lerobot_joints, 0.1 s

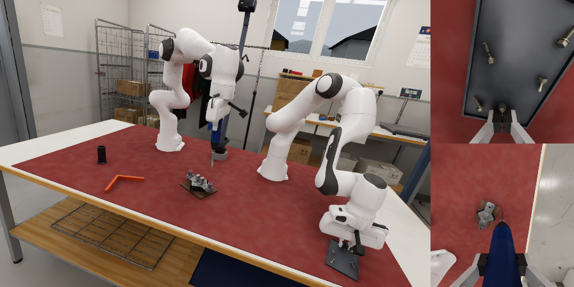R joints 38 16 8 94 -2 71 -43, 510 97 361, 0 0 -100, 100 0 0, 34. L joints -50 34 15 125 -22 23 -197, 520 652 19, 0 -1 -100, 0 -100 1, 3. Camera 1262 304 576, -90 -25 -35, -31 94 13
{"right_j1.pos": 38.1, "right_j2.pos": 15.7, "right_j3.pos": 8.3, "right_j4.pos": 93.5, "right_j5.pos": -2.4, "right_j6.pos": 71.2, "right_j7.pos": -43.1, "right_grip.pos": 43, "left_j1.pos": -50.3, "left_j2.pos": 34.5, "left_j3.pos": 15.4, "left_j4.pos": 125.0, "left_j5.pos": -22.1, "left_j6.pos": 23.1, "left_j7.pos": -197.0, "left_grip.pos": 3}

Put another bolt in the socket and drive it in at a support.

{"right_j1.pos": 38.1, "right_j2.pos": 15.7, "right_j3.pos": 8.3, "right_j4.pos": 93.4, "right_j5.pos": -2.4, "right_j6.pos": 71.4, "right_j7.pos": -43.1, "right_grip.pos": 30, "left_j1.pos": -51.7, "left_j2.pos": 31.3, "left_j3.pos": 17.3, "left_j4.pos": 126.0, "left_j5.pos": -20.8, "left_j6.pos": 25.3, "left_j7.pos": -197.9, "left_grip.pos": 0}
